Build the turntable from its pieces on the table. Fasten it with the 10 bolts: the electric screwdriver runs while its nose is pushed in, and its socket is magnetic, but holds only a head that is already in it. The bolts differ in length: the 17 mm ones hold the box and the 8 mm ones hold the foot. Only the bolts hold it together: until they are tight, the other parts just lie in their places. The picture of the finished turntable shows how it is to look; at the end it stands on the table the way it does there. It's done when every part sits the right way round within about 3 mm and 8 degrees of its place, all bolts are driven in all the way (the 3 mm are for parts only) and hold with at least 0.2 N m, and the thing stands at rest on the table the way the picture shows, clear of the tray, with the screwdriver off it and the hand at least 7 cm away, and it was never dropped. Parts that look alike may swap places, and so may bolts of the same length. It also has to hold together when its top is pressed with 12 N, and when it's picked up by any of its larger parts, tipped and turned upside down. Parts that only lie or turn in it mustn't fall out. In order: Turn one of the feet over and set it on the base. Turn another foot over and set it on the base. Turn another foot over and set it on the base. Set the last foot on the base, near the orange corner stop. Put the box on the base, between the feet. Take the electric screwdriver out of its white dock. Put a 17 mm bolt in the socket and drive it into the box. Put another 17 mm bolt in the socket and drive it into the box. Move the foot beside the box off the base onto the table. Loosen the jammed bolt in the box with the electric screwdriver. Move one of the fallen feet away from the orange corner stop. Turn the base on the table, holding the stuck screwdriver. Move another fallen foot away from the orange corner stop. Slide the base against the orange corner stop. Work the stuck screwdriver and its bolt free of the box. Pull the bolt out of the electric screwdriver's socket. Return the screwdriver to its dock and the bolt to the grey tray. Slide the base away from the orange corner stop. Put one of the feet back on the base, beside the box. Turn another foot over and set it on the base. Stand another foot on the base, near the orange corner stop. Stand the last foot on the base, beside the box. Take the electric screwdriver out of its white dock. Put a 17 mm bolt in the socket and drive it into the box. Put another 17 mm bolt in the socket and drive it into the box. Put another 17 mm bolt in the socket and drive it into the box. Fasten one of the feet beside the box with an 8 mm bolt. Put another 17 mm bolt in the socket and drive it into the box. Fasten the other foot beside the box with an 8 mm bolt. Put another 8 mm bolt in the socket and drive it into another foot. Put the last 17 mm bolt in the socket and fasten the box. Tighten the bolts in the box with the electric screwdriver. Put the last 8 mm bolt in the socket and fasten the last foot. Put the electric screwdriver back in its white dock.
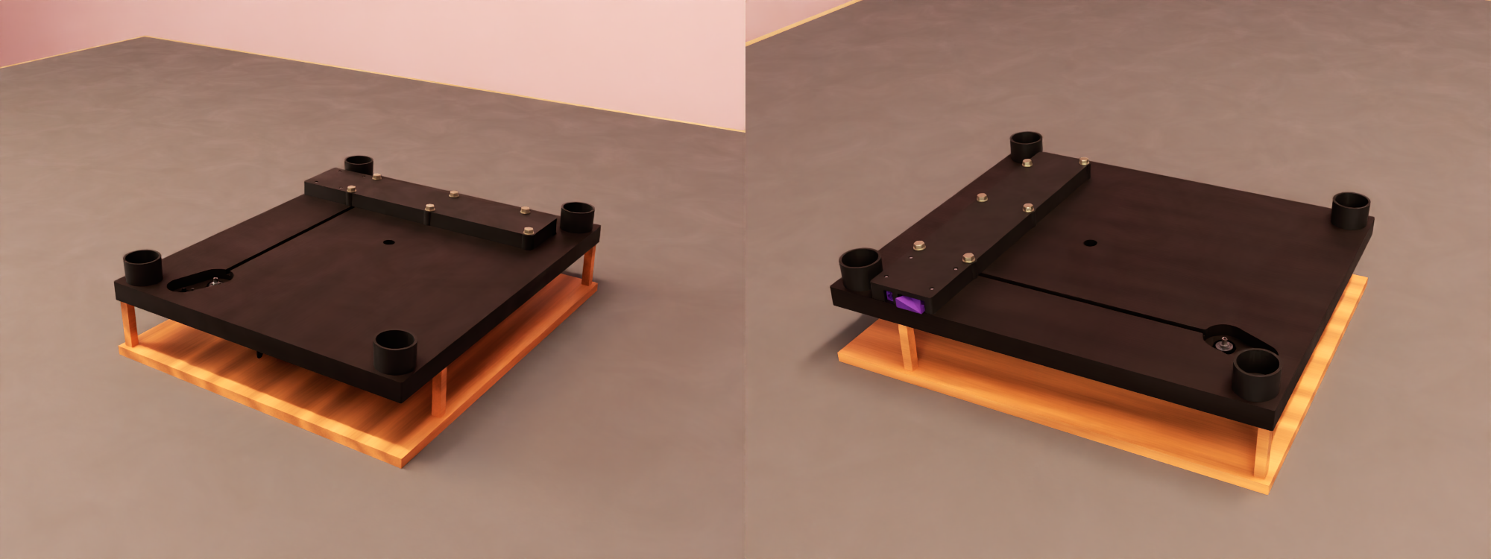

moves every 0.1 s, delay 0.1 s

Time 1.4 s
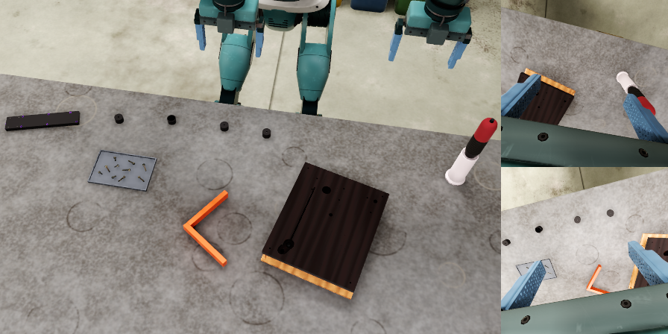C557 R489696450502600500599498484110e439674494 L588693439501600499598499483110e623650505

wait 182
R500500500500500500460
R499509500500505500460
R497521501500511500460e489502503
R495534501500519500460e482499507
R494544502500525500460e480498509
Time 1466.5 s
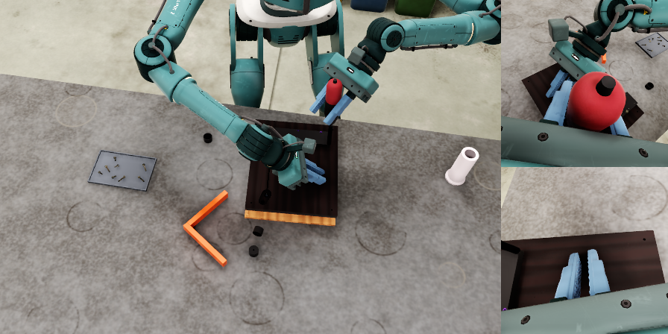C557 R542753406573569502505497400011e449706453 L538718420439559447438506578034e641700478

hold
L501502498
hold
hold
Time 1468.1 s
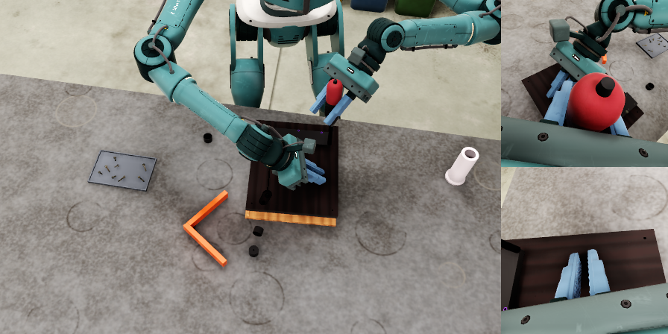C557 R542753406573569502505497400011e449706453 L538718420439559447438506578034e641700478

hold
hold
hold
hold
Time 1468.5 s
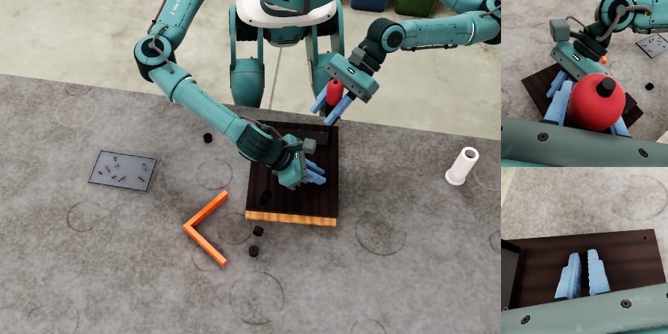C557 R542753406573569502505497400011e449706453 L539718420439559447438505578034e641700478

hold
hold
hold
hold
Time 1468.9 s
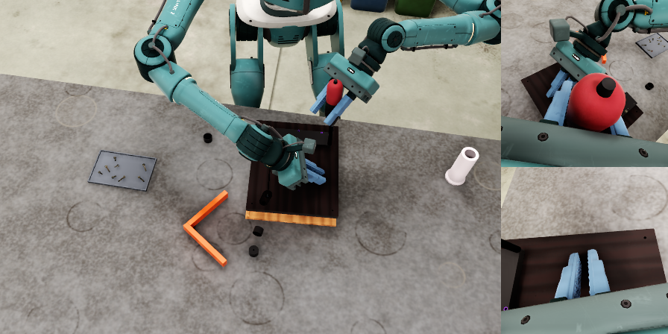C557 R542753406573569502505497400011e449706453 L539718420439559447438506578034e641700478

hold
hold
L500502499
hold
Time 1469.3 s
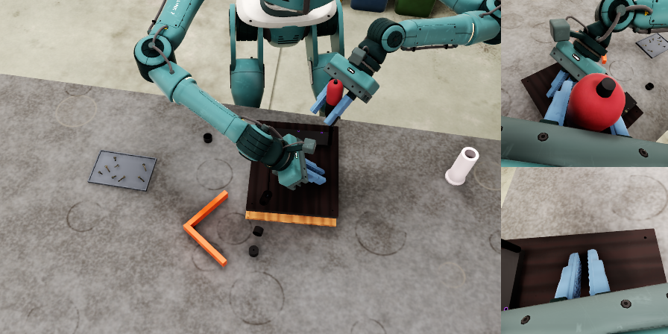C557 R542753406573569502505497400011e449706453 L539718420439559447438506578033e641700478

R500500499
hold
hold
hold
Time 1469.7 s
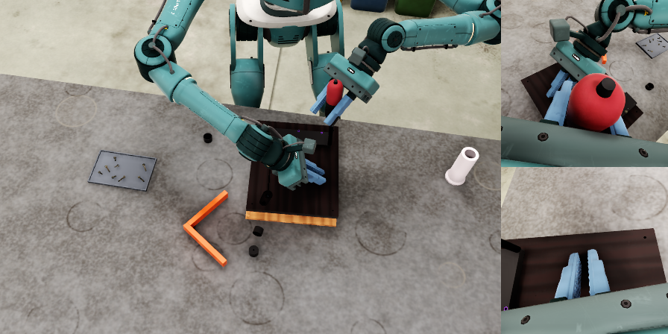C557 R542753406573569502505497400011e449706453 L539718420439559447438506578034e641700478

L500502499
hold
hold
hold
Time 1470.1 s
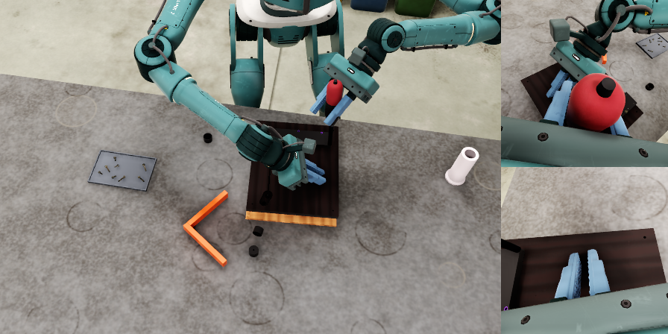C557 R542753406573569502505497400011e449706453 L539718420439559447438506578034e641700478

hold
hold
hold
hold
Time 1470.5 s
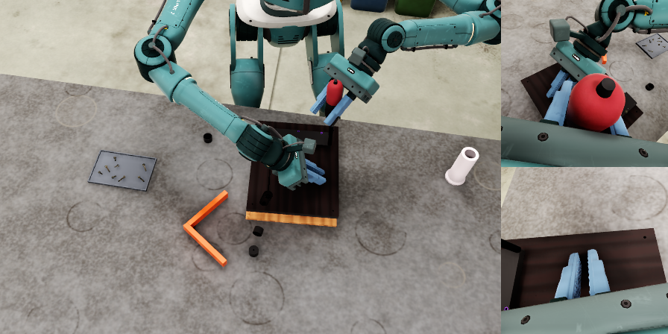C557 R542753406573569502505497400011e449706453 L539718420439559447438506578034e641700478

hold
hold
hold
L503499502498500503500
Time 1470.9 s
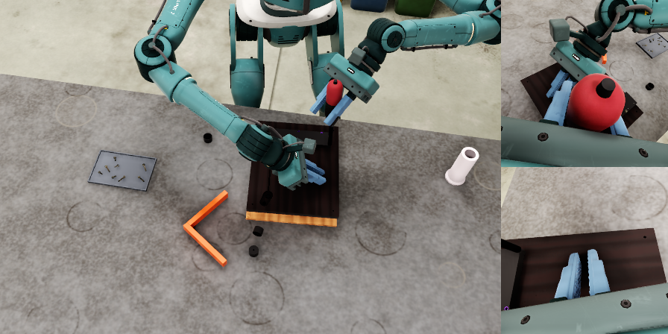C557 R542753406573569502505497400011e449706453 L539718420439559447438506578034e641700478

L506497504497500507500
L506496506497500509500
L506496506498500510500
L504498504
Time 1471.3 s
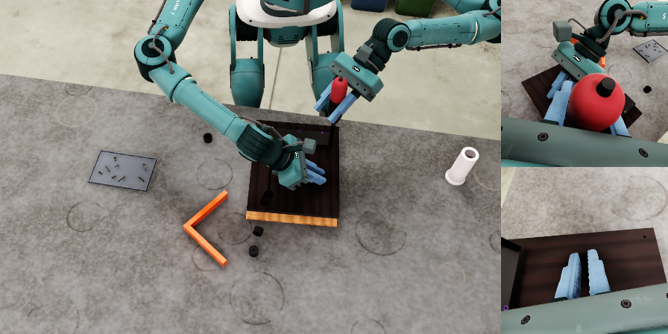C557 R543752406573569502505497400011e449706453 L541717421435552445438504578034e645702481

L501501503
L500505502
L500508502501500503500
hold
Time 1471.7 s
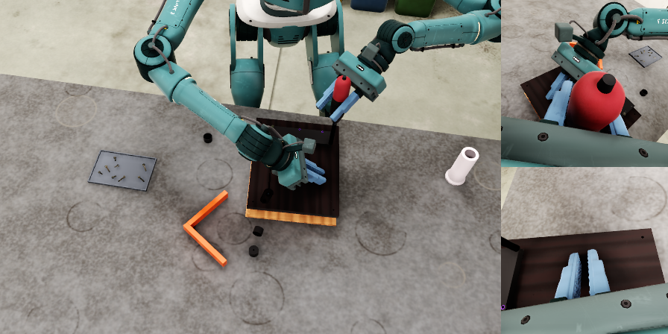C557 R542752406573569502505497400011e449706453 L542717422433548444437503578033e647705484

hold
hold
L501503501
L498500503
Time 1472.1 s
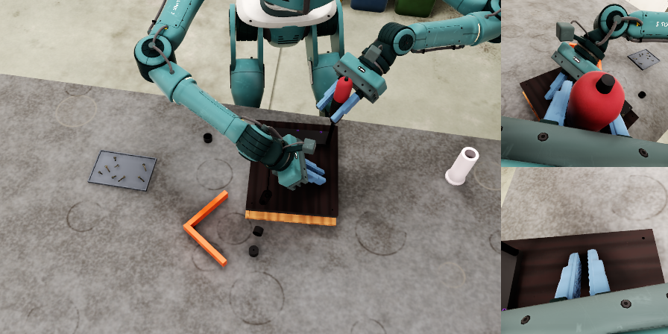C557 R543752406573569502505497400011e449706453 L543717422431547445437498577034e647705485

L498497504
hold
L498501503
L498504502
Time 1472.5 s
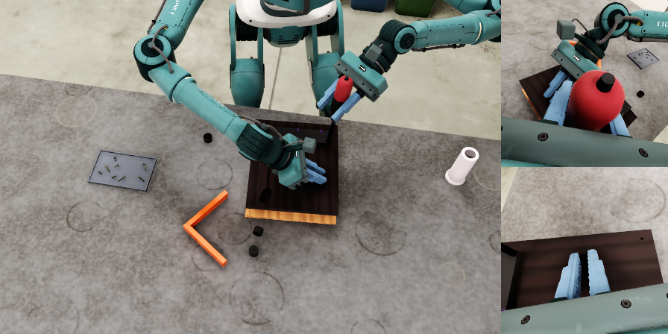C557 R543752406573568501505497400011e449706453 L542716422432548446437499578034e647704484

L498506502
hold
L499504503
hold
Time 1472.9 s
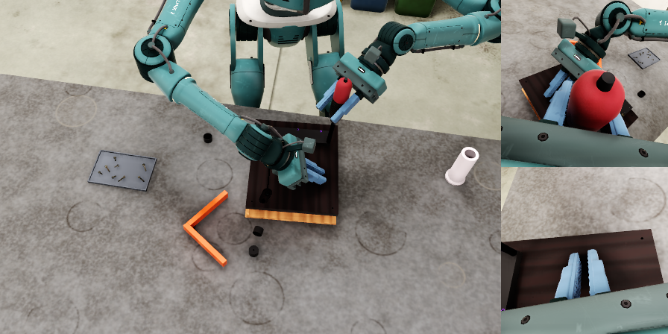C557 R543752406573568501505497400011e449706453 L542717422432549445437499577034e647705484

L500503504
L501499504
L502496503
L503497503
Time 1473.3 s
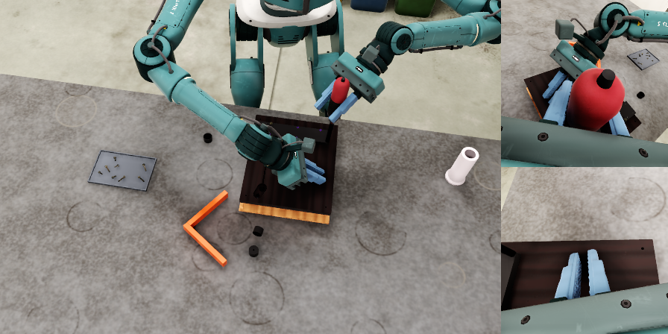C557 R542752406573568501505497400011e449706453 L541717422432548445437499577035e646705483

L504498502
L503498503
hold
hold
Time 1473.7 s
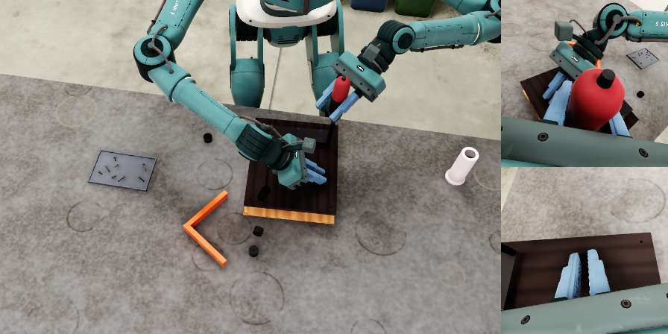C557 R543752406573568501505497400011e449706453 L541716422432548445437500578035e647705484

hold
hold
hold
hold
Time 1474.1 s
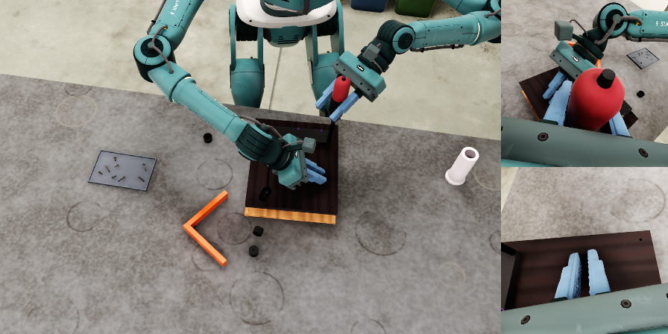C557 R543751406573568501505497400011e449706453 L541716422432548445437500578035e647705484

hold
hold
hold
hold
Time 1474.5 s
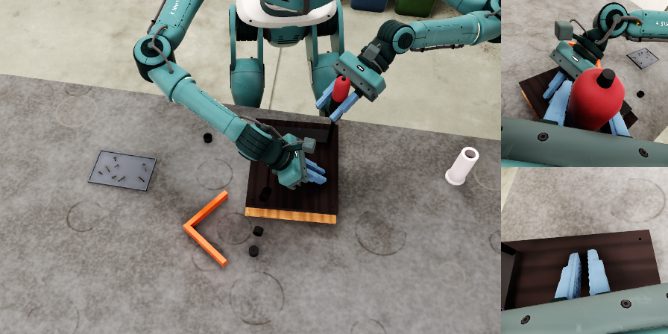C557 R543752406573568501505497400011e449706453 L541716422432548445437500578035e647705484

hold
hold
hold
hold
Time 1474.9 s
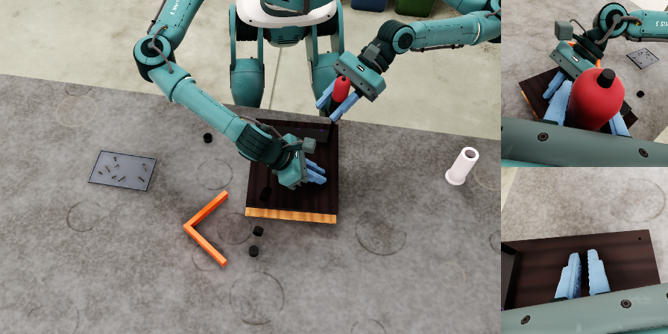C557 R543752406573568501505497400011e449706453 L541716422432548445437500578035e647705484

hold
hold
hold
hold
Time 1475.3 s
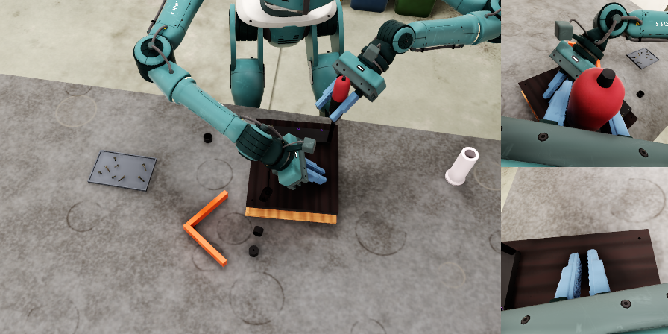C557 R543752406573568501505497400011e449706453 L541716422432548445437500578035e647705484

hold
hold
hold
hold
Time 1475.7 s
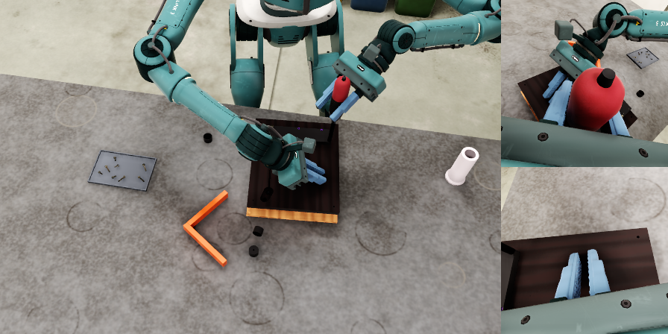C557 R543752406573568501505497400011e449706453 L541716422432549445437500578035e647704484

L500497503497500501500
L496496505494500503500
L494496506493501505500
L495498506495501504500
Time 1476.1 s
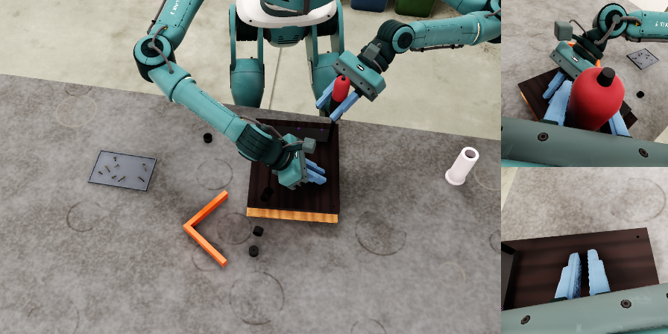C557 R543752406573568501505497400011e449706453 L541716423431545444437501578034e647706484

L497502505
L497505505e502504503
L498506505
hold
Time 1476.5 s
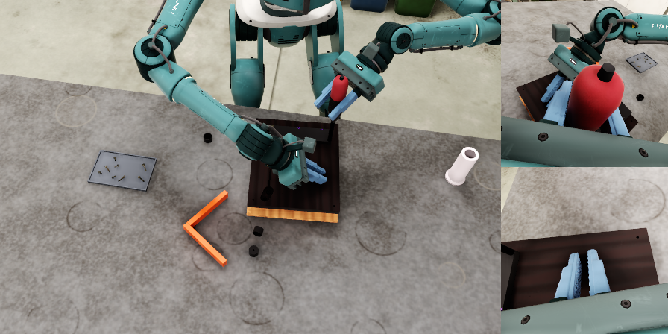C557 R543751406573568501505497400011e449706453 L541716423430543442437502577034e647707485

L497504505
hold
L498502505
L498498505
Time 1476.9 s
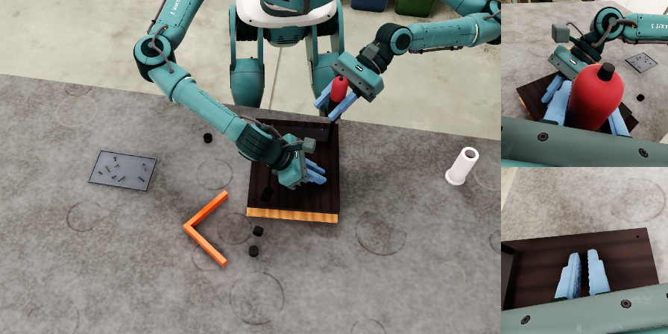C557 R543752406573568501505497400011e449706453 L540716423430543443437502578034e647707485

L498497505
hold
L498502505
L498505505
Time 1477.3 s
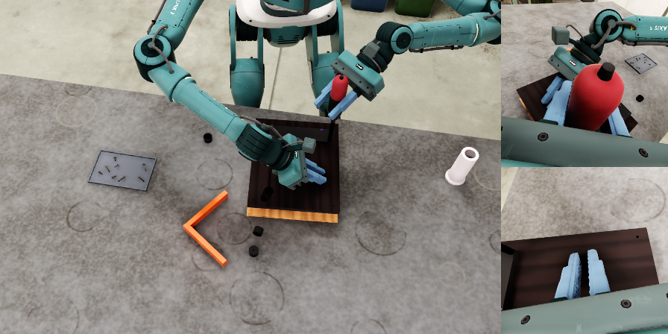C557 R543752406573568501505497400011e449706453 L540716423430543443437502578034e647707485

L498506504
hold
hold
hold
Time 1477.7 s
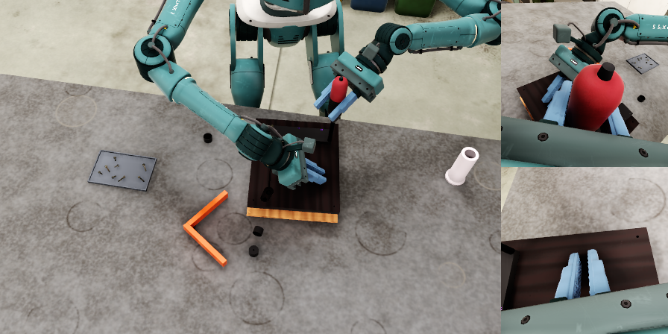C557 R543752406573568501505497400011e449706453 L540717422431543442436502577034e647707485

L498502506
L498499505
L498496505
hold
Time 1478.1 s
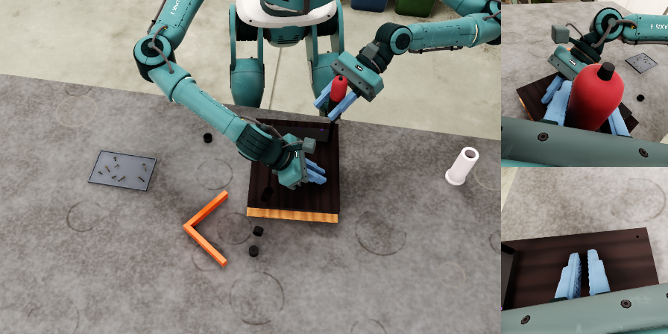C557 R543752406573568501505497400011e449706453 L540716423430543443437502578034e647707485

L498499505
hold
hold
hold
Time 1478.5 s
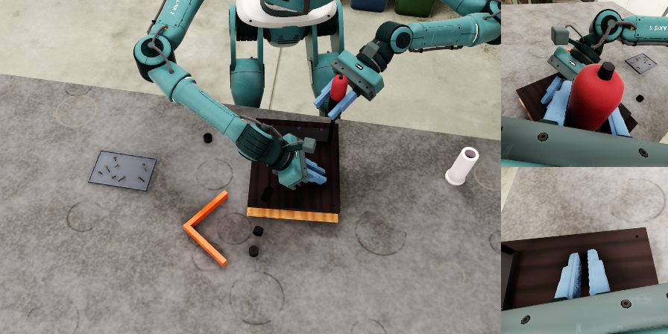C557 R543752406573568501505497400011e449706453 L540715423430543443437502578034e647706484

hold
L498498504
hold
hold
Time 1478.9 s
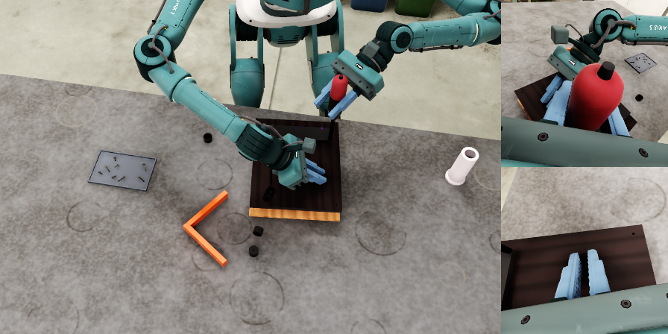C557 R543752406573568501505497400011e449706453 L540716423430543443437502578034e647707485

hold
hold
hold
hold
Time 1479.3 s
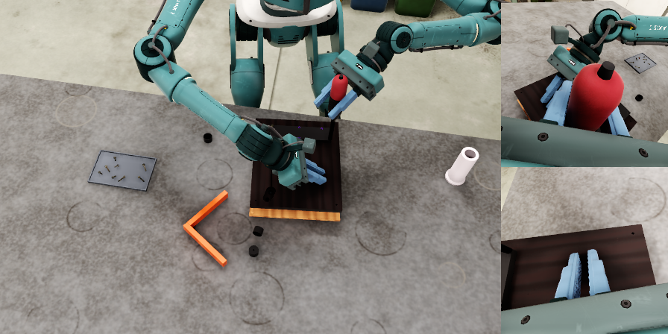C557 R543752406573568501505497400011e449706453 L540716423430543443437501578034e647707485

hold
hold
hold
hold
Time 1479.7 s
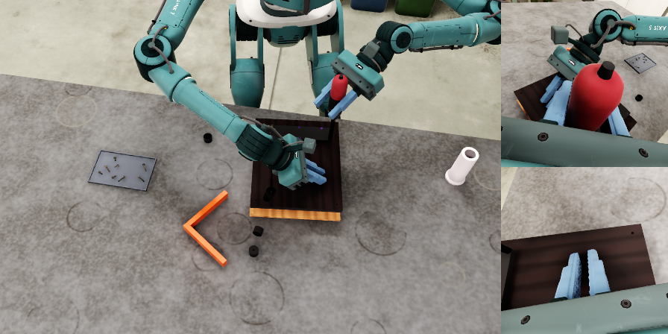C557 R543752406573568501505497400011e449706453 L540716423430543443437501578034e647707485

hold
hold
hold
hold
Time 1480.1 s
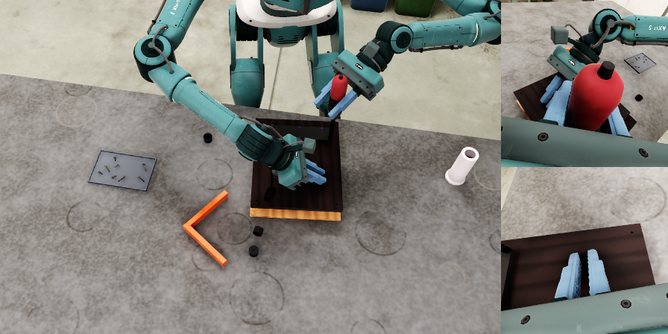C557 R543752406573568501505497400011e449706453 L540716423430543443437501578034e647707485

hold
hold
hold
hold
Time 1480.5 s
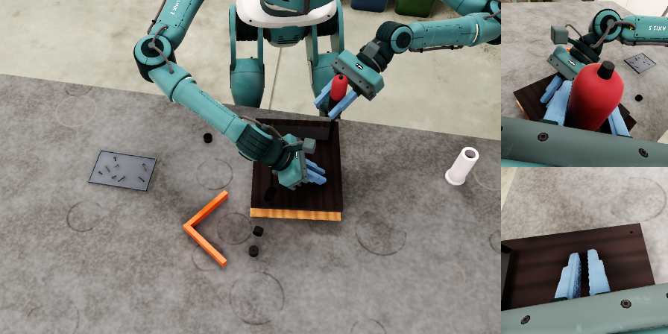C557 R543752406573568501505497400011e449706453 L540716423430543443437501578034e647707485

hold
L497497505496501501500
L497496507493501501500
L497498507
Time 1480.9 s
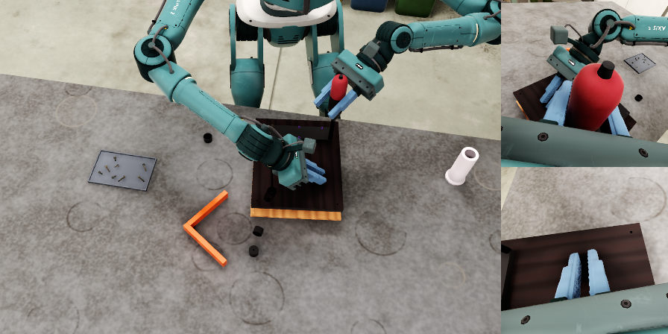C557 R543752406573568501505497400011e449706453 L540716424430542443438502578035e647707485

L497501504
L497504503
L498505503
L498504504
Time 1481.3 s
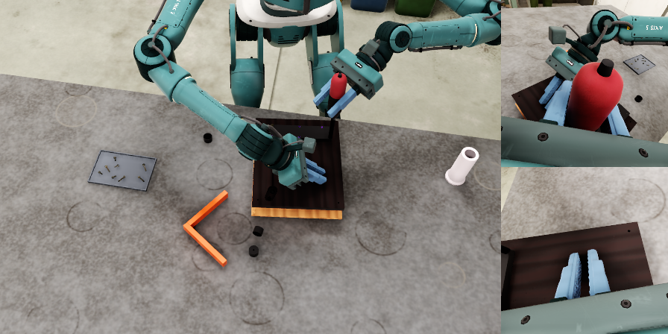C557 R543751406573568501505497400011e449706453 L540716424429540442437503578035e647709486

L498504504
L498504504498501500500
L499503504
L500499504
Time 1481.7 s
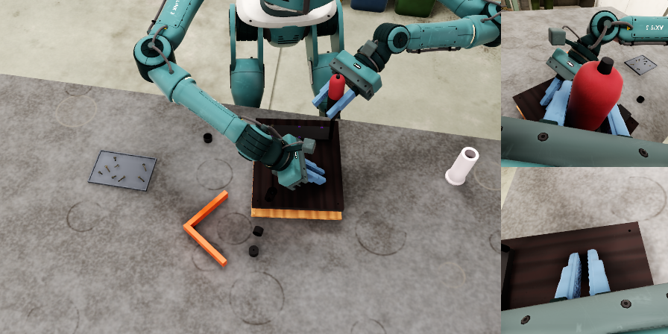C557 R542752406573568501505497400011e449706453 L540716424429539441437505578035e647709486

L500496504
L499497503
L499500503
L499502503
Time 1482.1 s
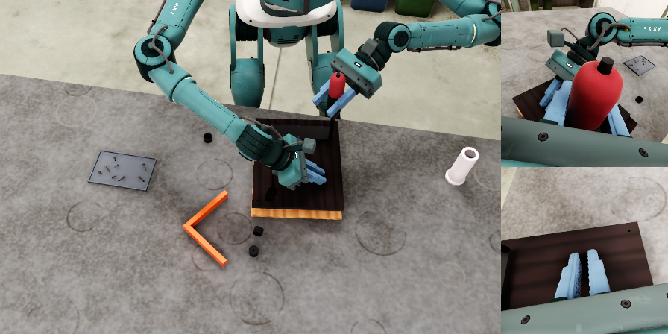C557 R543752406573569502505497400011e449706453 L540715424429539441438504578035e647709485

L500504502e501501502
L500505502
hold
hold
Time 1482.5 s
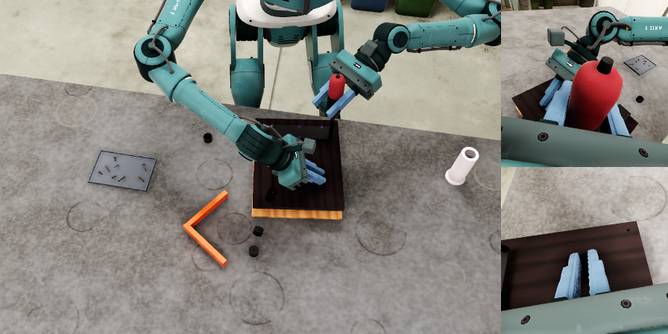C557 R542753406573569502505497400011e449706453 L539716424430539440437505578034e647709486

hold
L500500502
L500497501
L500496501
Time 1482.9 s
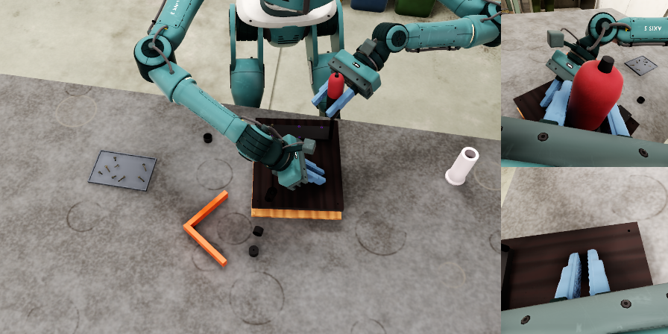C557 R542753406573569502505497400011e449706453 L539716425429538440438506578034e647709486

hold
L500496501
L500497501
hold
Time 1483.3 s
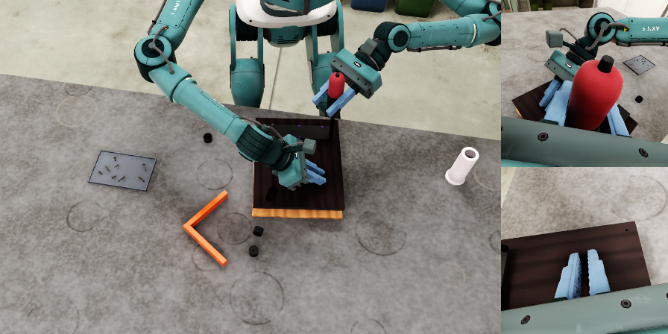C557 R543753406573569502505497400011e449706453 L540715425429539441438505578034e647709486

L499496500
hold
hold
hold
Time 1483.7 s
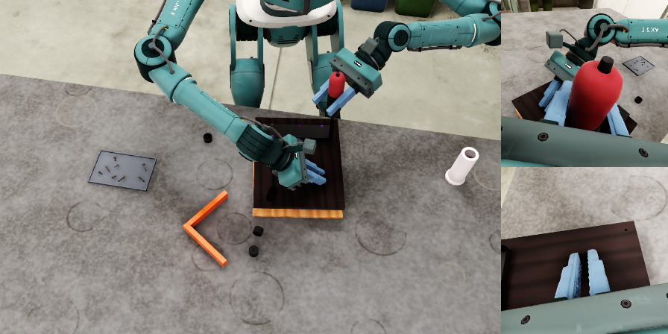C557 R542753406573569502505497400011e449706453 L539715425429539441438506578034e647708485

hold
hold
hold
hold
